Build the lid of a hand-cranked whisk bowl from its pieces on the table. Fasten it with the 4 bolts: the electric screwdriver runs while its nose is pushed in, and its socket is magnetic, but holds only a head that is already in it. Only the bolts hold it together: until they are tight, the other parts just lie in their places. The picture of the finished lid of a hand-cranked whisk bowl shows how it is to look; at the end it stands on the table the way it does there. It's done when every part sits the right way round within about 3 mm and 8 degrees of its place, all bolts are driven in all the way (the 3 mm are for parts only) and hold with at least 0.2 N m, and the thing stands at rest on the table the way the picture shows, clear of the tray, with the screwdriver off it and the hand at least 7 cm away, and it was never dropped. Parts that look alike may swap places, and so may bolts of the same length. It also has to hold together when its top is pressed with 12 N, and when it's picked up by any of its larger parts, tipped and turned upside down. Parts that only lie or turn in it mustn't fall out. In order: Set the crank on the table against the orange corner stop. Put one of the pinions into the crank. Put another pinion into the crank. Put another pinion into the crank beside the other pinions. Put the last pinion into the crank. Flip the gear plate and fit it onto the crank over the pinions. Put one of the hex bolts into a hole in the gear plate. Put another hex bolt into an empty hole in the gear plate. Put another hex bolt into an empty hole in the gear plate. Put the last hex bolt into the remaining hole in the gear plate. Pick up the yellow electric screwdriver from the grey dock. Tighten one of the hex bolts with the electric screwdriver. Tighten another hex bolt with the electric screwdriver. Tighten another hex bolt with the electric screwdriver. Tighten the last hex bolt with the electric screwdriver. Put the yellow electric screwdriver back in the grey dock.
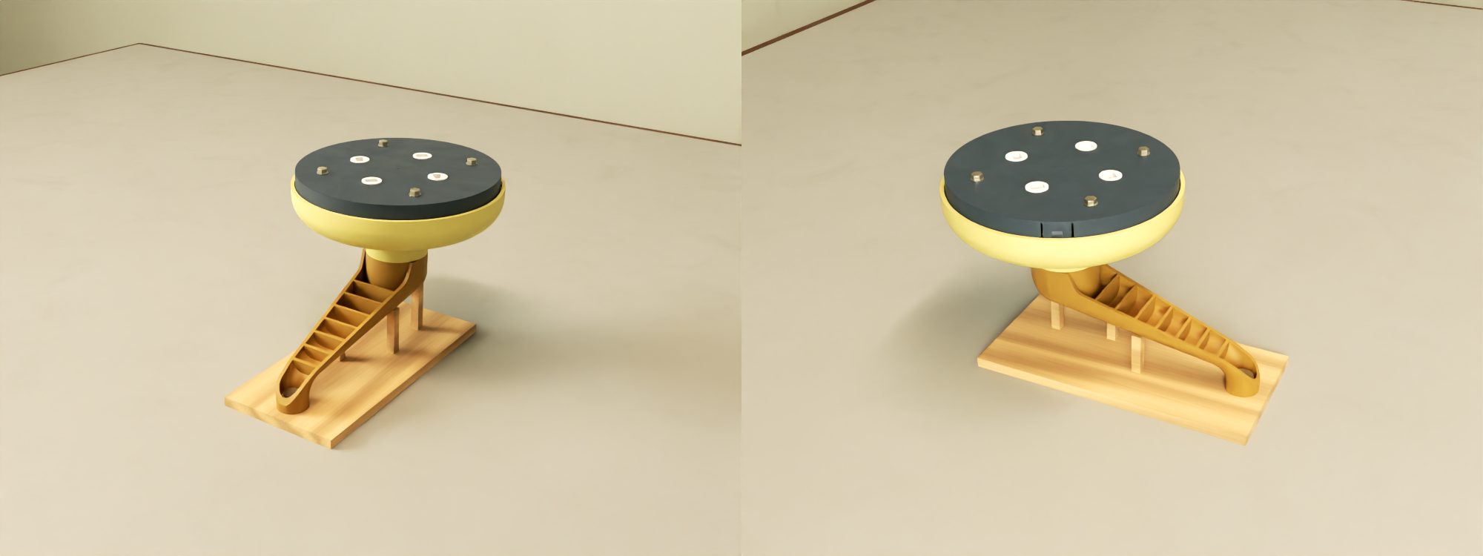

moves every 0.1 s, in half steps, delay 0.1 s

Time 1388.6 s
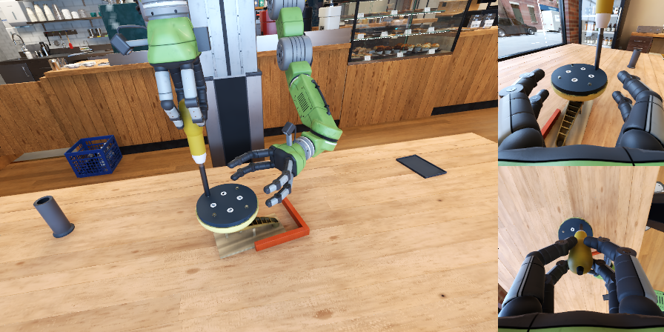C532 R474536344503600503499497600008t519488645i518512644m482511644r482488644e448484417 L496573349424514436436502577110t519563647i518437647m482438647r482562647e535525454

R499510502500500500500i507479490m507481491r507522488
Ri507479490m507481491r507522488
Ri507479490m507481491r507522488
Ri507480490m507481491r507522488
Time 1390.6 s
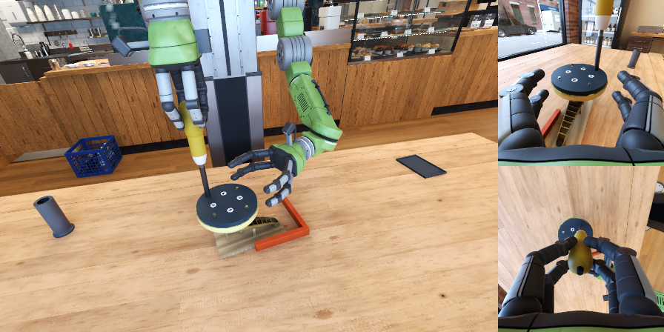C532 R474537344503600503499497600008t519488645i518512644m482511644r482488644e448484417 L496573349424514436436502577110t519563647i518437647m482438647r482562647e535525454

Ri507480490m508481491r507522488
R499508502i507480490m508481491r507522488
Ri507479490m508481491r507522488
Ri507479490m508481491r507522488
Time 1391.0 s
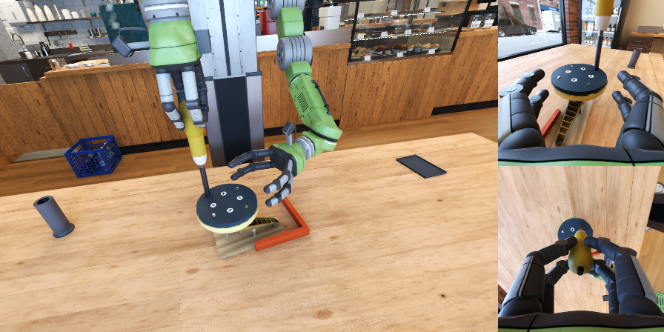C532 R474537344503600503499497600008t519488645i518512644m482511644r482488644e448485417 L496573349424514436436502577110t519563647i518437647m482438647r482562647e535525454

R499510504i507479490m508481491r507522488
Ri507479490m508481491r507522488
Ri507479490m508481491r507522488
Ri507479490m508481491r507522488
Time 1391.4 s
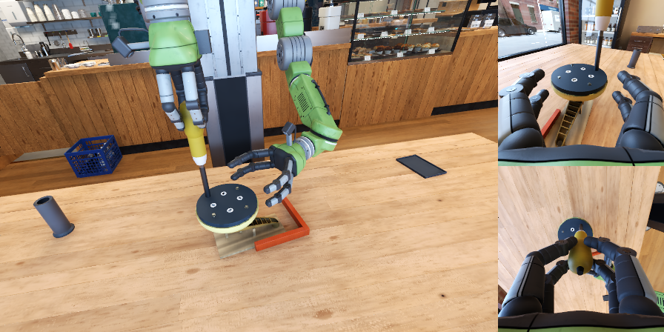C532 R474537344503600503499497600008t519488645i518512644m482511644r482488644e448485417 L496573349424514436436502577110t519563647i518437647m482438647r482562647e535525454

Ri507479490m508481491r507522488
Ri507479490m508481491r507522488
Ri507479490m508481491r507522488
Ri507479490m508481491r507522488e499480504
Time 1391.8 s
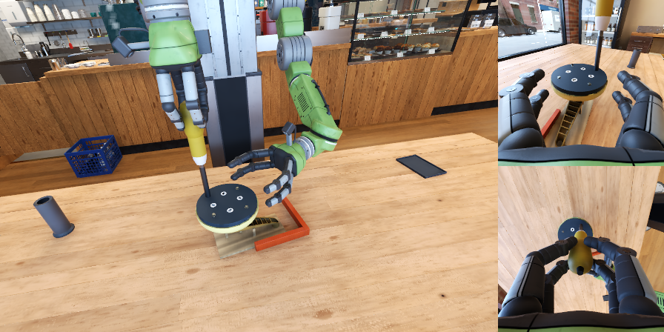C532 R474537344503600503499497600008t519488645i518512644m482511644r482488644e448485417 L496573349424514436436502577110t519563647i518437647m482438647r482562647e535525454

Ri507479490m508481491r507522488 Le499500498
Ri507479490m508481491r507522488
Ri507480490m508481491r507522488
Ri507479490m508481491r507522488
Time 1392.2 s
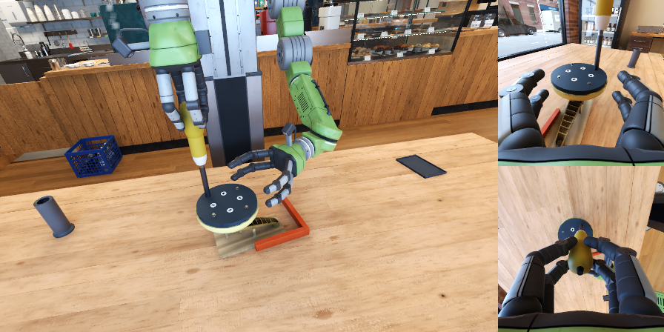C532 R474537344503600503499497600008t519488645i518512644m482511644r482488644e448482418 L496573349424514436436502577110t519563647i518437647m482438647r482562647e535525454

R499510502i507479490m508481491r507522488
Ri507479490m508481491r507522488
Ri507479490m508481491r507522488
Ri507480490m508481491r507522488
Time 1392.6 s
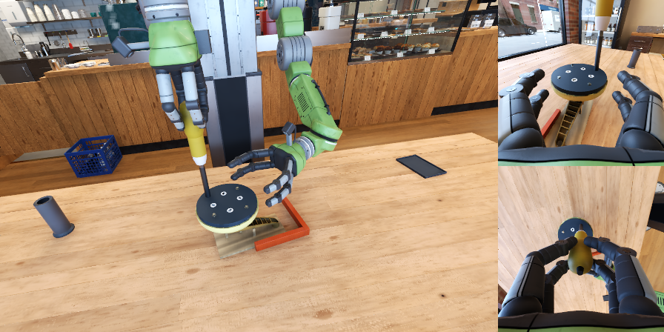C532 R474537344503600503499497600008t519488645i518512644m482511644r482488644e448482418 L496573349424514436436502577110t519563647i518437647m482438647r482562647e535525454

Ri507480490m508481491r507522488
Ri507479490m508481491r507522488
Ri507479490m508481491r507522488
Ri507480490m508481491r507522488
Ri507480490m508481491r507522488
Ri507480490m508481491r507522488
Ri507480490m508481491r507522488
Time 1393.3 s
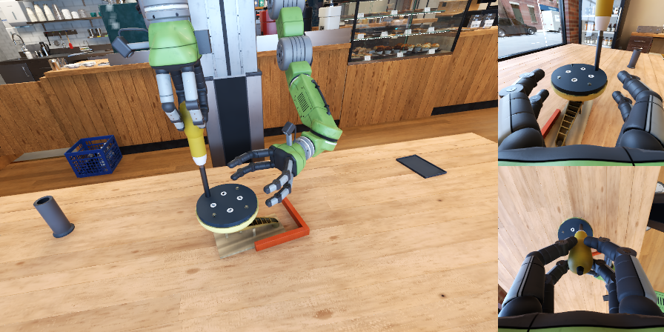C532 R474537344503600503499497600008t519488645i518512644m482511644r482488644e448482418 L496573349424514436436502577110t519563647i518437647m482438647r482562647e535525454

Ri507480490m508481491r507522488
Ri507480490m508481491r507522488
Ri507480490m508481491r507522488
Ri507480490m508481491r507522488
Ri507480490m508481491r507522488
Ri507480490m508481491r507522488
Ri507480490m508481491r507522488
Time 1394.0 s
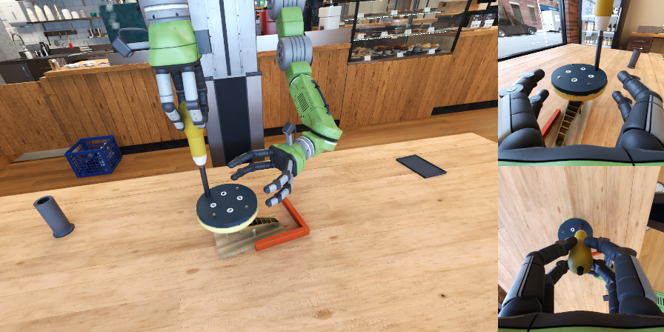C532 R474537344503600503499497600008t519488645i518512644m482511644r482488644e448482418 L496573349424514436436502577110t519563647i518437647m482438647r482562647e535525454

Ri507480490m508481491r507522488
Ri507480490m508481491r507522488
Ri507480490m508481491r507522488
Ri507480490m508481491r507522488
Ri507480490m508481491r507522488
Ri507480490m508481491r507522488
Ri507480490m508481491r507522488
Ri507480490m508481491r507522488
Ri507480490m508481491r507522488
Ri507480490m508481491r507522488
Ri507480490m508481491r507522488
Ri507480490m508481491r507522488
Ri507480490m508481491r507522488
Ri507480490m508481491r507522488
Ri507480490m508481491r507522488
Ri507480490m508481491r507522488
Ri507480490m508481491r507522488
Ri507480490m508481491r507522488
Ri507480490m508481491r507522488
Ri507480490m508481491r507522488
Ri507480490m508481491r507522488
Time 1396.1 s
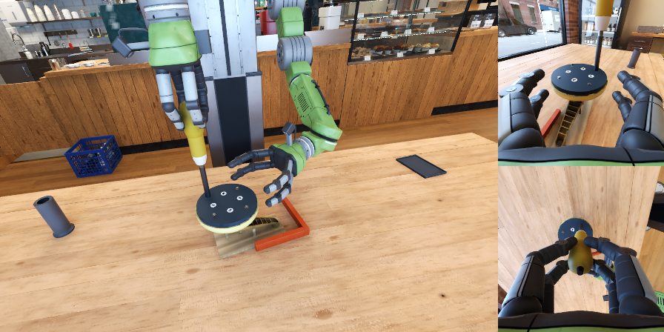C532 R474537344503600503499497600008t519488645i518512644m482511644r482488644e448482418 L496573349424514436436502577110t519563647i518437647m482438647r482562647e535525454

Ri508480490m508481491r507522488
Ri508480490m508481491r507522488
Ri508480490m508481491r507522488
Ri508480490m508482491r507522488
Ri508480490m508482491r507522488
Ri508480490m508481491r507522488
Ri508480490m508481491r507522488
Ri508480490m508481491r507522488
Ri508480490m508482491r507522488
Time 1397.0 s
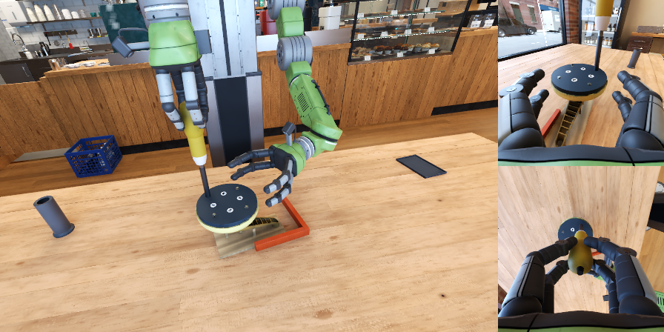C532 R474537344503600503499497600008t519488645i518512644m482511644r482488644e448482418 L496573349424514436436502577110t519563647i518437647m482438647r482562647e535525454

Ri508480490m508482491r507522488
Ri508480490m508482491r507522488
Ri508480490m508481491r507522488
Ri508480490m508481491r507522488
Ri508480490m508482491r507522488
Ri508480490m508482491r507522488
Ri508480490m508482491r507522488
Ri508480490m508482491r507522488
Ri508480490m508482491r507522488
Ri508480490m508482491r507522488
Ri508480490m508482491r507522488
Ri508480490m508482491r507522488
Ri508480490m508482491r507522488
Ri508480490m508482491r507522488
Ri508480490m508482491r507522488
Ri508480490m508482491r507522488
Ri508480490m508482491r507522488
R501508504501500502500i508480490m508482491r507522488
R504504501501500504500i508480490m508482491r507522488
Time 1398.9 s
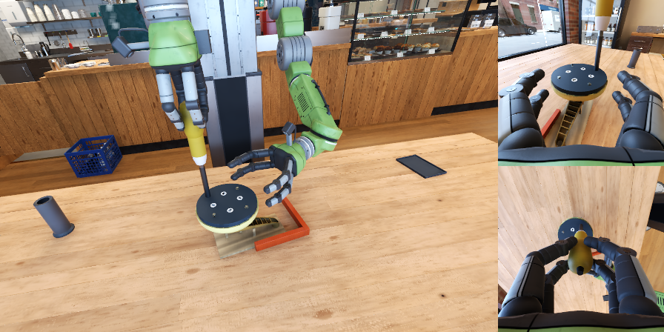C532 R474537344503600503499497600008t519488645i518512644m482511644r482488644e448482418 L496573349424514436436502577110t519563647i518437647m482438647r482562647e535525454

R510502499504500507500i508480490m508482491r507522488
R516500498505500511500i508480490m508482491r507522488
R527502493507500517500i508480490m508482491r507522488
R540506487511500524500i508480490m508481491r507522488e551480451
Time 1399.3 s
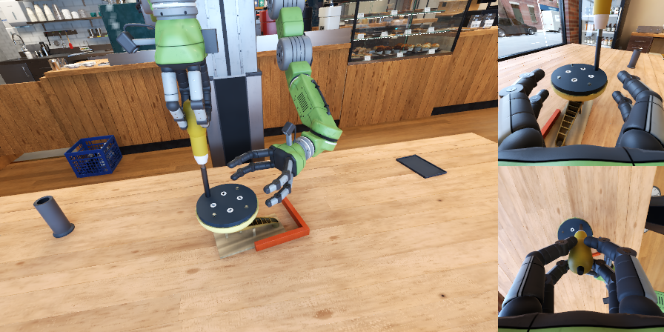C532 R476536344497600505499495600008t519488645i518512644m482511644r482488644e451480415 L496573349424514436436502577110t519563647i518437647m482438647r482562647e535525454

R546508485512500528500i508480490m508481491r507522488 Le501498498
R548510485510500528500i508480490m508481491r507522488e567476442
R544510486509500526500i508480490m508481491r507522488 Le500494494
R536510488508500523500i508480490m508481491r507522488e561474450
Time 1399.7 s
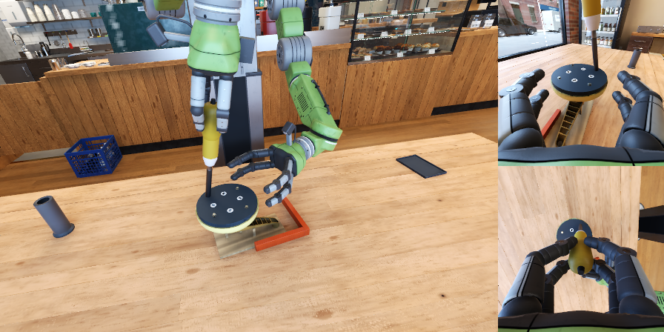C532 R485538340478597514501486599008t519488645i518512644m482511644r482488644e464474403 L496573349424514436436502577110t519563647i518437647m482438647r482562647e535526454

R529506492505500519500i508480490m508481491r507522488 Le502492491
R522496496501500512500i508480490m508481491r507522488
R511482495i508480490m508481491r507522488e515484488
R496478495496498493500i508480489m508481490r507522488
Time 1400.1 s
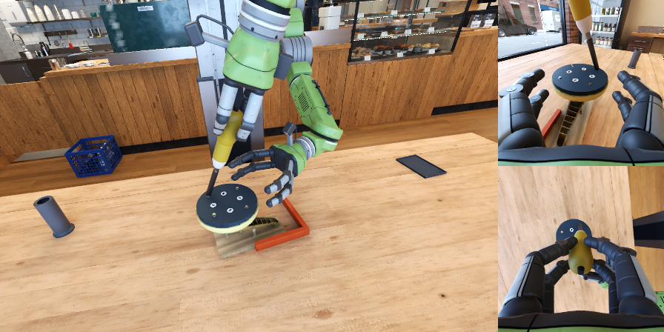C532 R491539338464591519504481598008t519488645i518512644m482511644r482488644e475466394 L496573349424514436436502577110t519563647i518437647m482438647r482562647e535525454

R483472490493500483500i508480489m508481490r507522488
R467470486488500472500i508480489m508481490r507522488
R455472479486500462500i508480489m508481490r507522488
R453482473486500462500i508480490m508481491r507522488
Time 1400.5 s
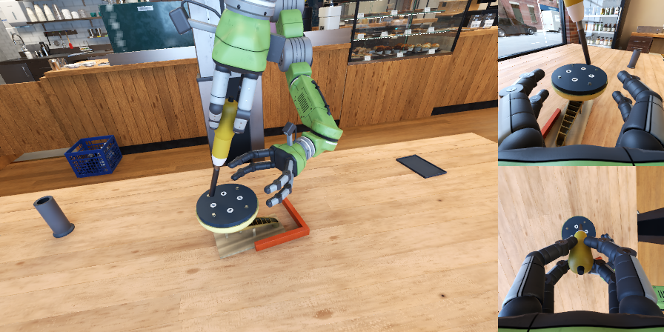C532 R488534334478597512501487599008t519488645i518512644m482511644r482488644e464473399 L496573349424514437436501577110t519563647i518437647m482438647r482562647e535526455

R459494470487500466500i508480490m508481490r507522488
R473502476491500475500i508480490m508481490r507522488
R485502483494500485500i508480490m508481490r507522488
R494500493496500493500i508480490m508481490r507522488
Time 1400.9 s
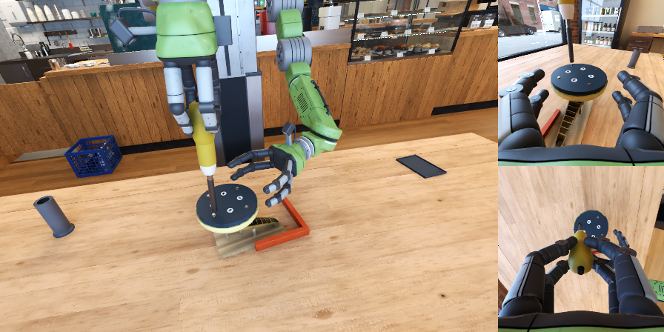C532 R482533328501600504499496600008t519488645i518512644m482511644r482488644e455479400 L495573349424514436436502577110t519563647i518437647m482438647r482562647e535526455

Ri508480490m508481491r507522489
Ri508480490m508481491r507522489
Ri508480490m508481491r507522489
Ri508480490m508481490r507522488
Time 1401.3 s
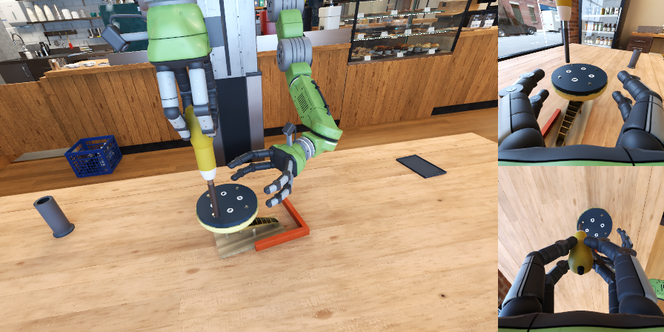C532 R482534327503600503499497600008t519488645i518512644m482511644r482488644e455479401 L496574349424514436436501577110t519563647i518437647m482438647r482562647e535526455

Ri508480490m508481490r507522488
Ri508480490m508481490r507522488
Ri508480489m508481490r507522488
Ri508480489m508481490r507522488
Ri508480490m508481490r507522488
Ri508480490m508481490r507522488
Ri508480490m508481490r507522488
Ri508480490m508481491r507522489
R499496502i508480490m508481491r507522489
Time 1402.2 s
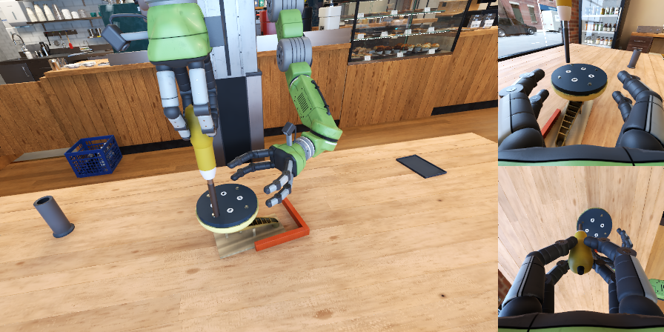C532 R482533327503600503499497600008t519488645i518512644m482511644r482488644e455479401 L496574349424514436436501577110t519563647i518437647m482438647r482562647e535526455

Ri508480489m508481490r507522488
Ri508480490m508481490r507522488
Ri508480490m508481490r507521488
Ri508480490m508481490r507521488
Ri508480489m508481490r507521488
Ri508480490m508481491r507521489
Ri508480490m508481491r508521489
Ri508480490m508481490r508521488
Ri508480490m508481490r508521488
Ri508480490m508481490r508521488
Ri508480490m508481491r508521489
Ri508480490m508481491r508521489
Ri508480490m508481490r508521488
Ri508480490m508481490r508521488
Ri508480490m508481490r508521488
Ri508480490m508481491r508521489
Ri508480490m508481491r508521489
Ri508480490m508481490r508521488
Ri508480490m508481490r508521488
Ri508480490m508481490r508521489
Ri508480490m508481490r508521489
Ri508480490m508481490r508521489
Ri508480490m508481490r508521489
Ri508480490m508481490r508521489
Ri508480490m508481490r508521489
Ri508480490m508481490r508521489
Ri508480490m508481490r508521489
Ri508480490m508481490r508521489
Ri508480490m508481490r508521489
Ri508480490m508481490r508521489
Ri508480490m508481490r508521489
Ri508480490m508481490r508521489
Ri508480490m508481490r508521489
Ri508480490m508481490r508521489
Ri508480490m508481490r508521489
Ri508480490m508481490r508521489
Ri508480490m508481490r508521489
Ri508480490m508481490r508521489
Ri508480490m508481490r508521489
Ri508480490m508481490r508521489
Ri508480490m508481490r508521489
Ri508480490m508481490r508521489
Ri508480490m508481490r508521489
Ri508480490m508481490r508521489
Ri508480490m508481490r508521489
Ri508480490m508481490r508521489
Ri508480490m508481490r508521489
Ri508480490m508481490r508521489
Ri508480490m508481490r508521489
Ri508480490m508481490r508521489
Ri508480490m508481490r508521489
Ri508480490m508481490r508521489
Ri508480490m508481490r508521489
Ri508480490m508481490r508521489
Ri508480490m508481490r508521489
Ri508480490m508481490r508521489
Ri508480490m508481490r508521489
Ri508480490m508481490r508521489
Ri508480490m508481490r508521489
Ri508480490m508481490r508521489
Ri508480490m508481490r508521489
Ri508480490m508481490r508521489
Ri508480490m508481490r508521489
Ri508480490m508481490r508521489
Ri508480490m508481490r508521489
Ri508480490m508481490r508521489
R497496505i508480490m508481490r508521489
R494498508i508480490m508481490r508521489
R492498510i508480490m508481490r508521489
R489498511i508480490m508481490r508521489
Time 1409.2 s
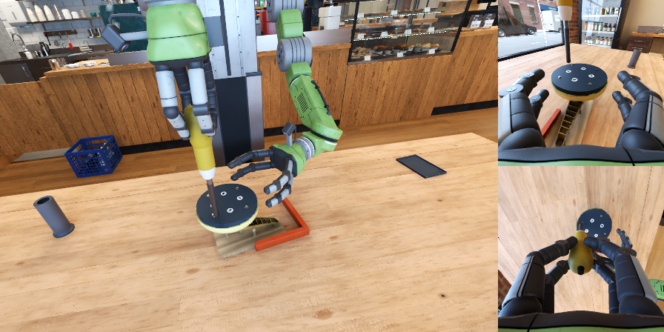C532 R481534328502600503499497600008t519488645i518512644m482511644r482488644e454480401 L496574349424514436436501577110t519563647i518437647m482438647r482562647e535526455

R491500511i508480490m508481490r508521489
R496500507502500499500i508480490m508481490r508521489
R497500505i508480490m508481490r508521489
R499498502i508480490m508481490r508521489
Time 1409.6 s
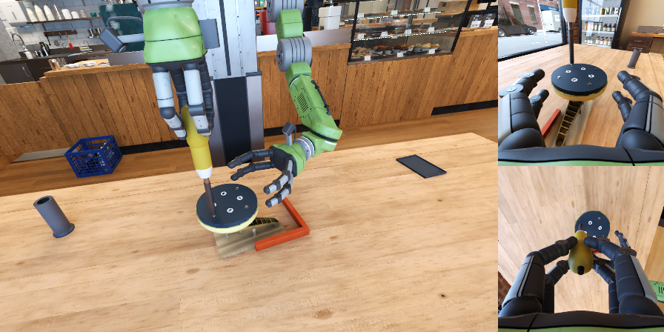C532 R480534329503600504499496600008t519488645i518512644m482511644r482488644e453481402 L496573349424514436436502577110t519563647i518437647m482438647r482562647e535526455

Ri508480490m508481490r508521489
Ri508480490m508481490r508521489
Ri508480490m508481490r508521489
Ri508480490m508481490r508521489
Ri508480490m508481490r508521489
Ri508480490m508481490r508521489
Ri508480490m508481490r508521489
Ri508480490m508481490r508521489
Ri508480490m508481490r508521489
Ri508480490m508481490r508521489
Ri508480490m508481490r508521489
Ri508480490m508481490r508521489
Ri508480490m508481490r508521489
Ri508480490m508481490r508521489
Ri508480490m508481490r508521489
Ri508480490m508481490r508521489
Ri508480490m508481490r508521489
R499500502i508480490m508481490r508521489
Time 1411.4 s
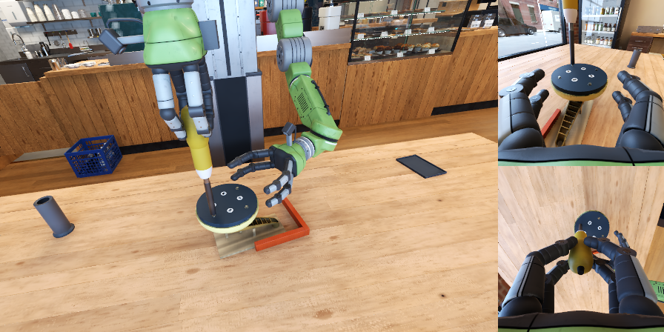C532 R479534329503600504499496600008t519488645i518512644m482511644r482488644e453481402 L496574349424514436436501577110t519563647i518437647m482438647r482562647e535526455

R499504502i508480490m508481490r508521489
R499504502i508480490m508481490r508521489
R499506502i508480490m508481490r508521489
R499508502i508480490m508481490r508521489
